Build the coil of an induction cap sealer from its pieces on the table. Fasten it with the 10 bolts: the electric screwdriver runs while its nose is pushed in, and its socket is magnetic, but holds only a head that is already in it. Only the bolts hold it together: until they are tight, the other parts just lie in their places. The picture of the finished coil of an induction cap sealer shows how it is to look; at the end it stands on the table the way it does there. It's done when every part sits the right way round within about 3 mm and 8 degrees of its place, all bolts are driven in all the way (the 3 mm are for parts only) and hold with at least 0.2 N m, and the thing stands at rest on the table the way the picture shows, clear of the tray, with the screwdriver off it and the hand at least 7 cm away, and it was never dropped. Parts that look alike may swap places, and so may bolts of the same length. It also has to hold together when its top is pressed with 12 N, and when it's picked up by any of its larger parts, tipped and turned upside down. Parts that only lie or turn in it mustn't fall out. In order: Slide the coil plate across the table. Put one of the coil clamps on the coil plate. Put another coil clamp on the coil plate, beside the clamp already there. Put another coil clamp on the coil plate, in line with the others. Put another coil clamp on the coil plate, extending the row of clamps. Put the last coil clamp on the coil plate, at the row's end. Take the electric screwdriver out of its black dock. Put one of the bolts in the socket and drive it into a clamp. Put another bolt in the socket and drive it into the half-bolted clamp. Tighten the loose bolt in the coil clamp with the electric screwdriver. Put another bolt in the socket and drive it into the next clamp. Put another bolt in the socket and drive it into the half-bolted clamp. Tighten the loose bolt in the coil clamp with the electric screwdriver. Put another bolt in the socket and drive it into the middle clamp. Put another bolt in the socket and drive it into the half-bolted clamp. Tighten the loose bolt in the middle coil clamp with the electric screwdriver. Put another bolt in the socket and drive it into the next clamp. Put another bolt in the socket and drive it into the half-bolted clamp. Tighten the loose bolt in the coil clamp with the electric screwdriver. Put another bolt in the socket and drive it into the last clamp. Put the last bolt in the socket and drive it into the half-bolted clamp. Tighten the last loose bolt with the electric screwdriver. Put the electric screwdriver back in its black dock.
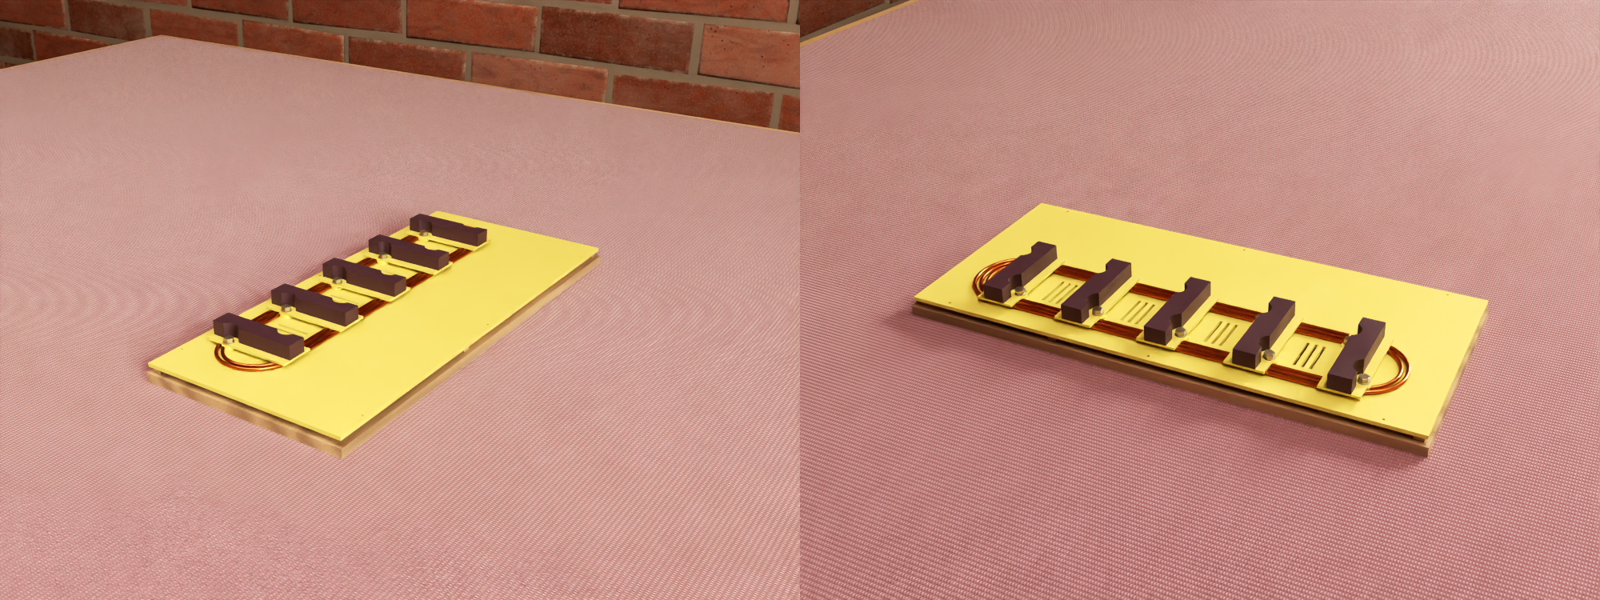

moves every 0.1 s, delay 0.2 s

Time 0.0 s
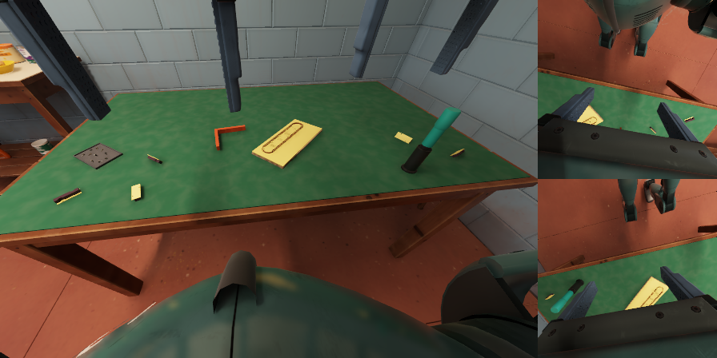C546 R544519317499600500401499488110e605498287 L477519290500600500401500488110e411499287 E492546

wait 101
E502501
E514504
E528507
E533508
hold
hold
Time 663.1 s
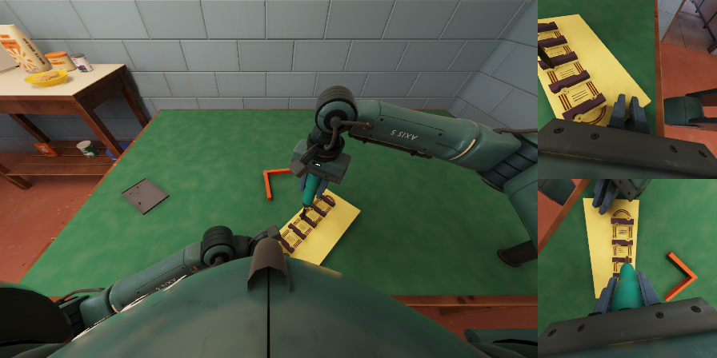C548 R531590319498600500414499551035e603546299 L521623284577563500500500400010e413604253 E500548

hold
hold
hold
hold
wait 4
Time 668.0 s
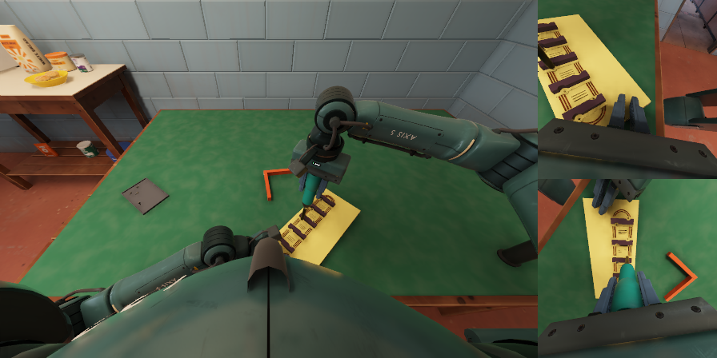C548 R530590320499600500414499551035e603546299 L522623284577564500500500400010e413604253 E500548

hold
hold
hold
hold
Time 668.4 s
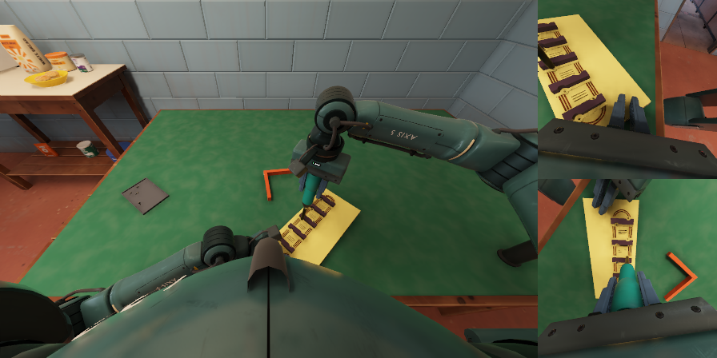C548 R530590320499600500414499551035e603546299 L522623284577563500500500400010e413604253 E500548

hold
Re497508500
hold
L499504499
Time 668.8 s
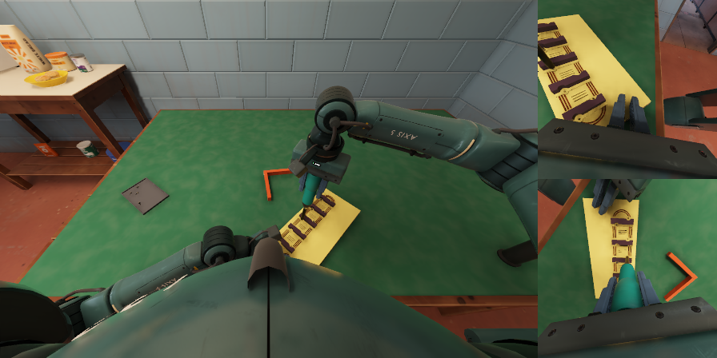C548 R530590320499600500414499551035e603546299 L522623284577563500500500400010e413604253 E500548

hold
hold
L500504500
hold
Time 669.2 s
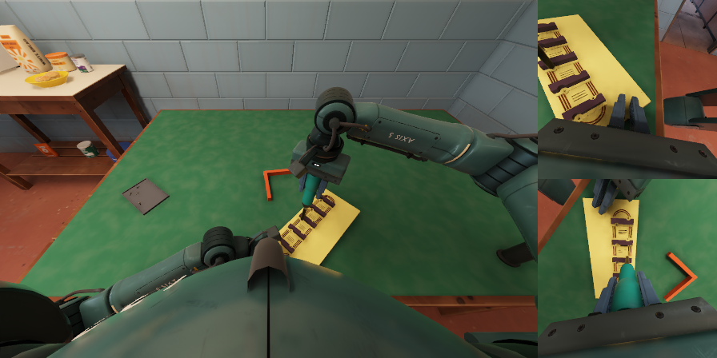C548 R530590320499600500414499551035e602548299 L522623284577563500500500400010e413604253 E500548

L500503500
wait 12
L500504500
hold
hold
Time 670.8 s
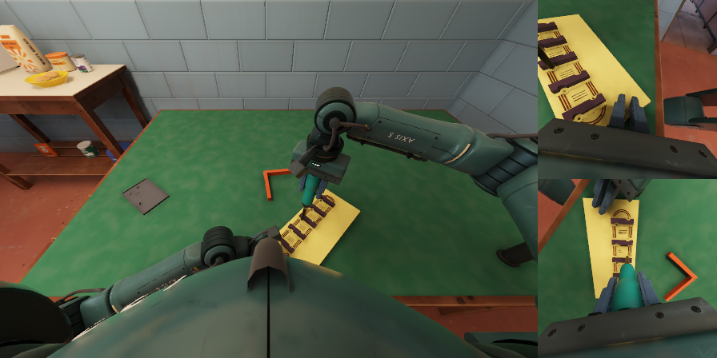C548 R530590320499600500414499551035e602548299 L522623284577564500500500400010e413604253 E500548

hold
hold
hold
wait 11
L499503499
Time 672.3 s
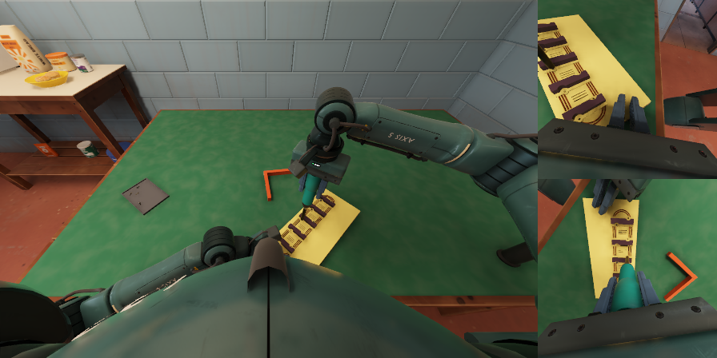C548 R530590320499600500414499551035e602548299 L522623284577563500500500400010e413604253 E500548

hold
L500504500
R501500501
R501499500
hold
R500499500 L499503499
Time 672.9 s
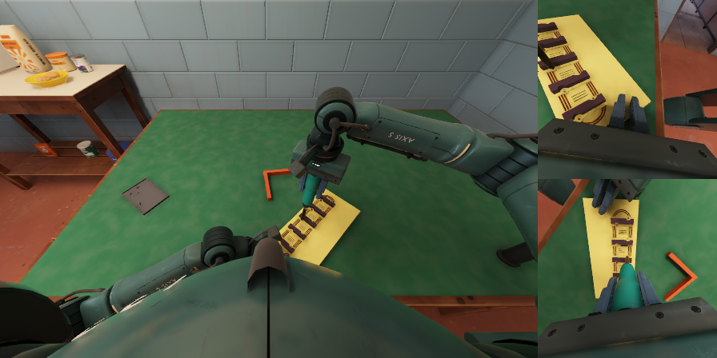C548 R530590320499600500414499551035e602548299 L522623284577563500500500400010e413604253 E500548

hold
hold
hold
L500504500
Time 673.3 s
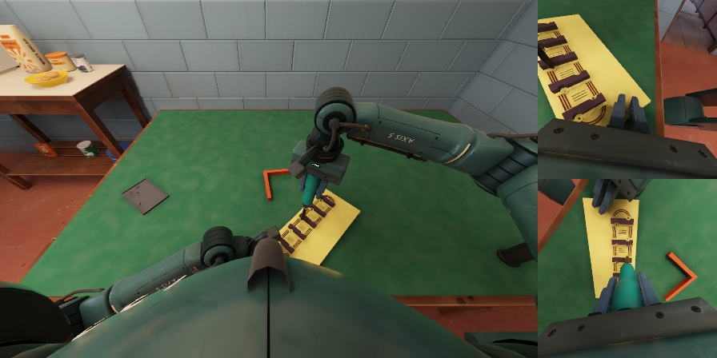C548 R530590319499600500414499551035e602548299 L521623284577563500500500400010e412604253 E500548

hold
hold
L500503499
hold
hold
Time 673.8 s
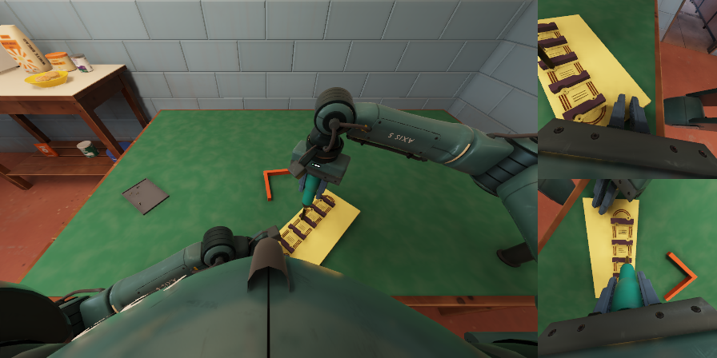C548 R530590319499600500414499551035e602548299 L522623284577563500500500400010e413604253 E500548

hold
hold
hold
hold
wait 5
